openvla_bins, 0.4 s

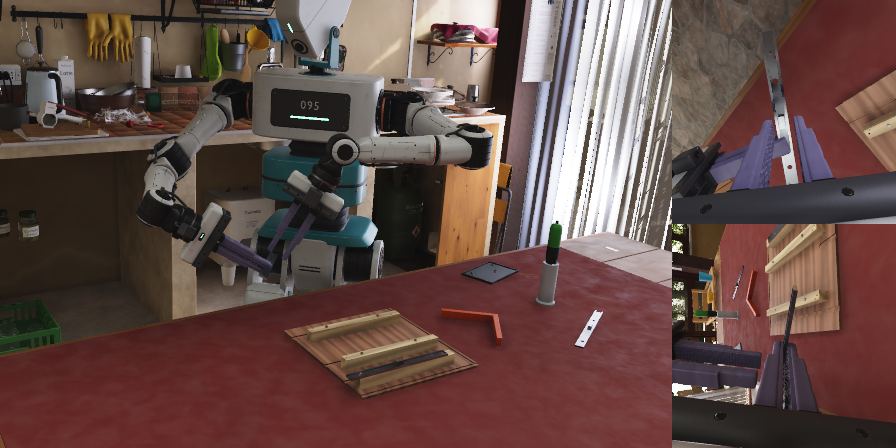R -155 91 1553, 82 48 32, -54 83 15, 3. L -123 56 1587, -53 83 15, 85 53 7, 26. Base. Camera 702, 5 -95 -29

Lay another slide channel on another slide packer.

128 128 128 128 128 128 0 123 133 129 128 128 128 51 128 128 128
